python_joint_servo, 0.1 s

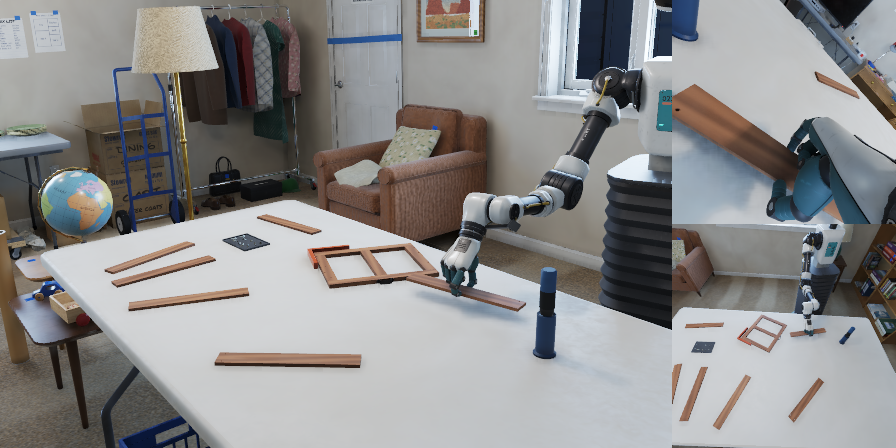R joints 35 10 64 11 -61 -5, 628 -316 30, 0 0 -100, 100 0 0, 25, tips 16 20 107, 16 75 107, 6 45 63, -10 43 56, -22 42 51. Torso joints 345. Base. Camera 2000 432 692, -73 -62 -29, -63 77 -4
arm.servo_j([0.614, 0.175, 1.124, 0.198, -1.058, -0.088])
arm.gripper.move(0.025)
arm.move_thumb(0.016, 0.020, 0.107)
arm.move_index(0.016, 0.075, 0.107)
arm.move_middle(0.006, 0.045, 0.063)
arm.move_ring(-0.010, 0.043, 0.056)
arm.move_little(-0.022, 0.042, 0.051)
torso.move(0.345)
base.move(0.000, 0.000, 0.000)

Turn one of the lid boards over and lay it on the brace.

arm.servo_j([0.539, 0.225, 1.274, 0.180, -1.133, 0.030])
arm.gripper.move(0.010)
arm.move_thumb(0.017, 0.030, 0.104)
arm.move_index(0.018, 0.065, 0.104)
arm.move_little(-0.021, 0.041, 0.051)
